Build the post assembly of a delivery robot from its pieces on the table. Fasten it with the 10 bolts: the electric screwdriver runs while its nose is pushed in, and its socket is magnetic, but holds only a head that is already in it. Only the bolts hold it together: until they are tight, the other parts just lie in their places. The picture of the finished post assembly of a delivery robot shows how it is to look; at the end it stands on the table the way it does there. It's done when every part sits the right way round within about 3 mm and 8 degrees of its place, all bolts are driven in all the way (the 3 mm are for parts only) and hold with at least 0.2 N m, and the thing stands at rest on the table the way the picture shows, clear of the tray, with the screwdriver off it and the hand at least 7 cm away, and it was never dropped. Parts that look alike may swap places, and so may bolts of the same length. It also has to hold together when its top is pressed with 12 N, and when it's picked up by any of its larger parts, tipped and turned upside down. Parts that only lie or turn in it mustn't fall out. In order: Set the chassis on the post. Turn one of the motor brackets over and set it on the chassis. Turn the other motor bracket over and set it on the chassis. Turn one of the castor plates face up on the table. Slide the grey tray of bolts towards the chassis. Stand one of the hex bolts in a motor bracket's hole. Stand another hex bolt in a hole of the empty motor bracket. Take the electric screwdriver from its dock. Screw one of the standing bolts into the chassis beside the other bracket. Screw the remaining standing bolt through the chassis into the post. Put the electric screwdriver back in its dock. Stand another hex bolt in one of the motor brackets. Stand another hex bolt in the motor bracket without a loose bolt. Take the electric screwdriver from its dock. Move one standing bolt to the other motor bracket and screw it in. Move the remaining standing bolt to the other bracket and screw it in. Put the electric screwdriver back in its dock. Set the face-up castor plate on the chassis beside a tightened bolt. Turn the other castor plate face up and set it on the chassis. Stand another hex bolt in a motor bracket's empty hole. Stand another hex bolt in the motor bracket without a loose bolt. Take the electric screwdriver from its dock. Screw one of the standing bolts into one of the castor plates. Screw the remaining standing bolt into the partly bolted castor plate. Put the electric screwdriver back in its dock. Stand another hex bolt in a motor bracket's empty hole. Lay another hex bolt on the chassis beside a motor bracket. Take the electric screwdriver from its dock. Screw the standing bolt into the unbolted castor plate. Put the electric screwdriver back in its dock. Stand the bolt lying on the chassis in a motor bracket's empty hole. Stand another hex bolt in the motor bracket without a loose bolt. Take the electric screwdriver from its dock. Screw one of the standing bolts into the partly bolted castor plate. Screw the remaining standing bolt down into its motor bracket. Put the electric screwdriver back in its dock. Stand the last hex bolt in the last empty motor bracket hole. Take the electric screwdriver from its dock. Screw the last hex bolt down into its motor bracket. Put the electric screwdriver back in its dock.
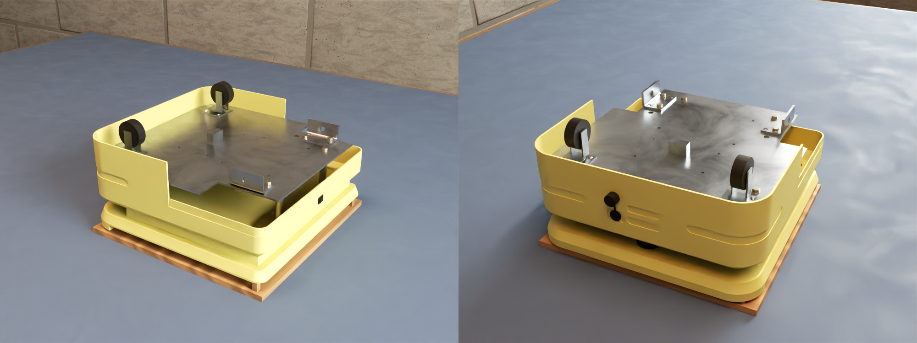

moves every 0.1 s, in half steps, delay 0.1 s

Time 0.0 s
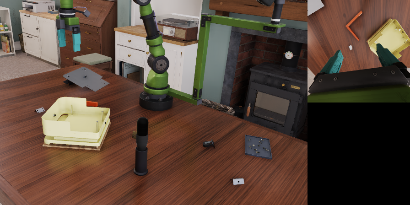C524 R414580564500600500575500434094e489524586

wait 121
R500500500500500500460
R502508488500496500460
R507518471500490500460
R514530447500482500500
R518540432500478500500
R520548422500474500460
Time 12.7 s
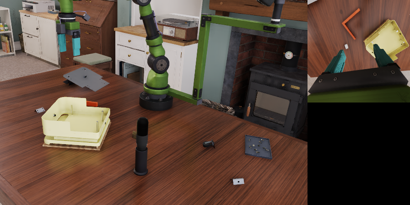C524 R416584556500600500581500441071e489525585

R518550419500474500470
R520552420500474500500
R520552420500472500500
R520554420498472499500
R520556422498474499500
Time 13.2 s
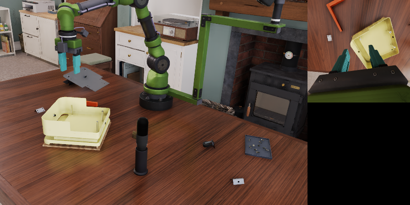C524 R421598534500600501593500463054e485527578

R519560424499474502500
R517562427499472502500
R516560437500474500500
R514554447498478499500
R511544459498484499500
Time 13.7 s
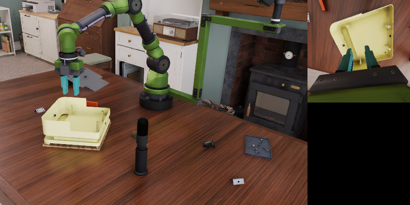C524 R426614516500600501599500486034e479532569

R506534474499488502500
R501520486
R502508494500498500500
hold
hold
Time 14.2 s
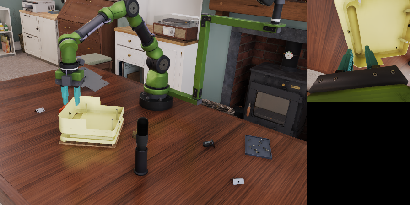C524 R427620511500600501600500493034e476535565

hold
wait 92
R509500504
R530500512
R548500519
R560500523
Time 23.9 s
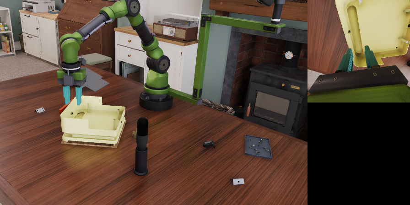C524 R430620512500600500600500493034e478534566

R558500522500502500500
R547500518
R530500512
hold
hold
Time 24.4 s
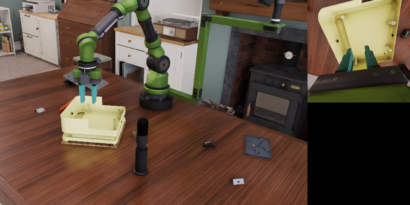C524 R443620517500600500600500492034e486528572

R500500500
hold
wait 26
R494500510
R481500531501502503500
R469500557500506504500
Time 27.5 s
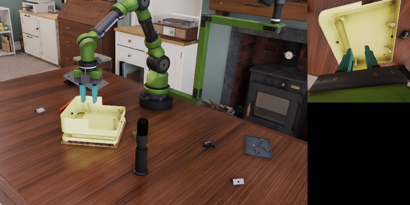C524 R442620518500600500600500493034e486528572

R459500578502508505500
R452500591502506505500
R452500597502506505500
R455498599503508508500
R458500602503508508500
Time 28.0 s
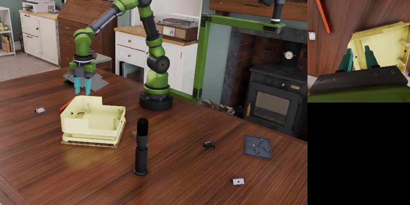C524 R431620541495600502599505486034e489526579

R460500603503508508500
R463500601503508508500
R467500603503506508500
R470500604502506507500
R472498605502508507500
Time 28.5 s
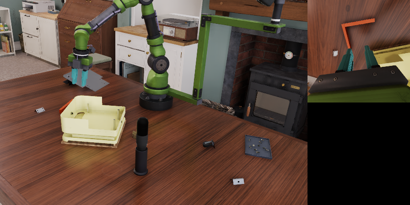C524 R421620568488599505597513480034e492524586

R477500605502508507500
R478500605503508508500
R482500607503508508500
R484500608502508507500
R489500607502506507500
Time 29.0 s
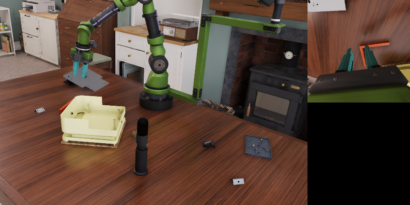C524 R416620596482598507595519474034e493523591

R490500608502506507500
R495500607503508508500
R497502608503508508500
R501502608502508507500
R503502608502506507500
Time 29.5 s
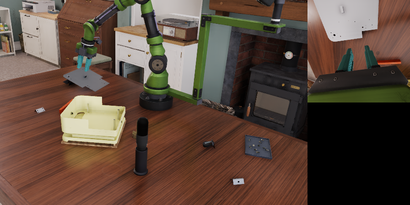C524 R414620625476597510591525468034e491524596

R506504607502506507500
R507510599502506507500
R503518581502506507500
R498526555
R494532528501502503500
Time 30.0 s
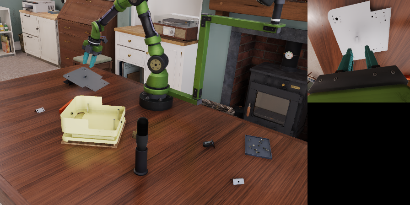C524 R416623650471595512588531463034e485526603

R494528510
hold
R498504499
hold
hold
hold
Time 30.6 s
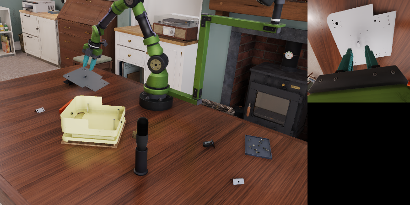C524 R414628652471595512587532463034e480528604

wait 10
R496512500
R489530502
R483546504
R480554507
R483550506500500500500
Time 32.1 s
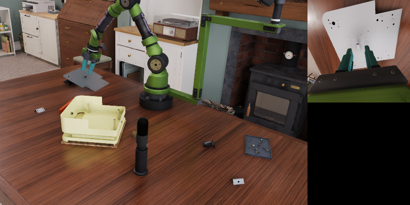C524 R412635653471595512587532463034e476531606

R488538504
R493522502
R497508503500500500500
hold
hold
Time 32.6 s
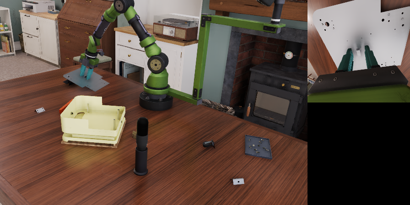C524 R410642654471595512587531463034e469535608

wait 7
R500500500500500500466
hold
hold
hold
hold
hold
hold
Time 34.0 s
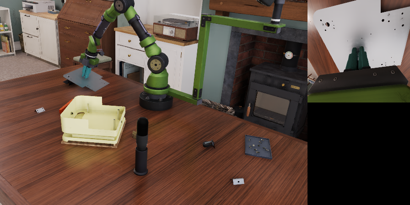C524 R410642654471595512587531463008e469535608

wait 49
R500490500
R500466500
R498438495500500500500
R496420481500498500500
R494426459501496498500
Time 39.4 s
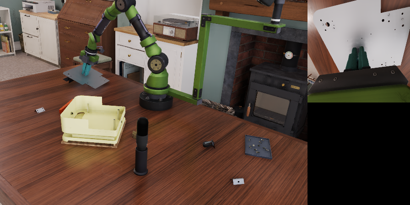C524 R410636653472595512588531463008e471533605

R493440431500496496500
R492454405500494494500
R494462393500492494500
R499468392498492495500
R501472391498494495500
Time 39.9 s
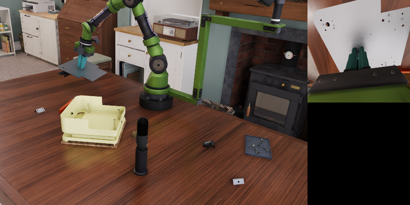C524 R408621631477597511591526467008e483526593

R503472392498494493500
R508472391498492493500
R510474392498492495500
R515476390498492495500
R519476391498492493500
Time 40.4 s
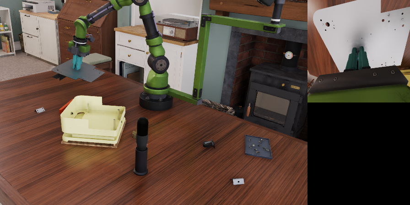C524 R410615605481598509594520472008e489524588

R520478392498494493500
R524478394498494493500
R528478395497492492500
R530480394496492494500
R534480395498492495500
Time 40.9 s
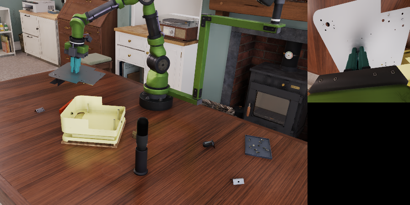C524 R416610574488599506597513478008e494523584

R538480397498492493500
R540480397498494493500
R543482399496494494500
R547484400496492494500
R549484401498492495500
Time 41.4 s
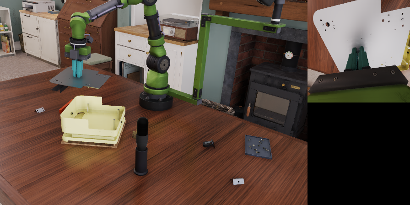C524 R427605547493600503598507484008e495524580

R553484402498492493500
R554486405497492492500
R554490411496494494500
R549502424498494495500
R531526452
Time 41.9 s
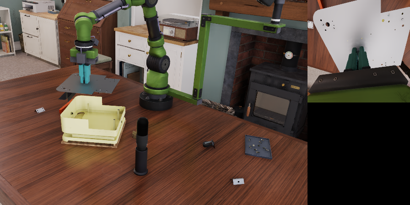C524 R439603524498600501599502490008e495525575

R516552476499498497500
R505568491
R501570498
R499556502
R499534502
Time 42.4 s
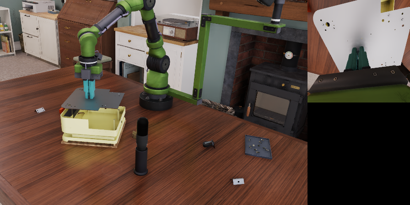C524 R444617516500600500600500492008e492527568

R499512502
hold
hold
hold
Re490500509
hold
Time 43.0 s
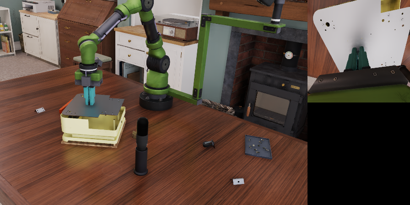C524 R444622517500600500600500492008e490528567

hold
hold
hold
R500498500
R500500500
R500504500499498502500
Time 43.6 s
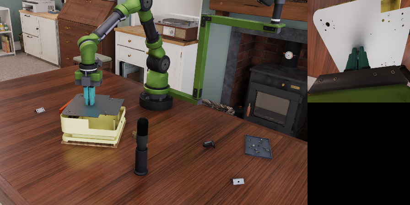C524 R443622517500600500600500492008e489528568

R500504500
R500502500
R500502500
R500504500
R500504500
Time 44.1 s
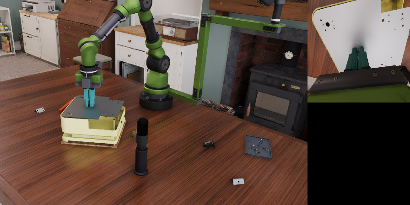C524 R443624517499600500600501493008e489528568

R500504500
R500504500
R497504501
R497504501
R497504501
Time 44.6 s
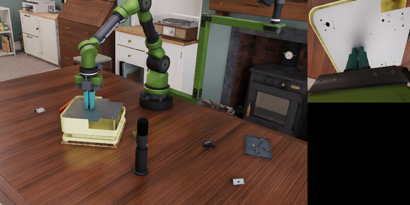C524 R443626517499600500600501493008e488529567

R500504500
R500504500
R500504500
R500504500
R500504500
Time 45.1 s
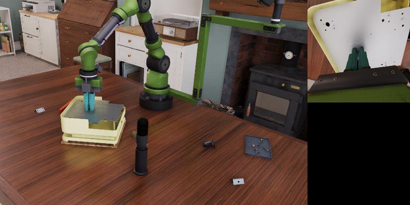C524 R443629517499600500600501493008e487530566

R500504500
R500502500
R500502500
R500502500
R500502500
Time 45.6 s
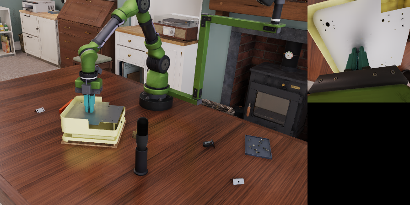C524 R443630517499600500600501493008e487530566

R501502498
R500496500500500500500
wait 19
R500494500
R500492500
R501490498
R501490498
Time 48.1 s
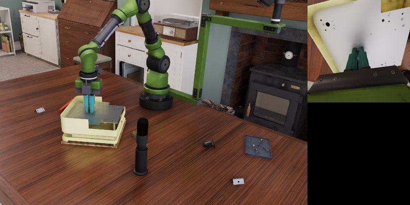C524 R443630517500600500600500493008e487530566

R501490498
hold
R500496500
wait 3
R500500500
R500502500
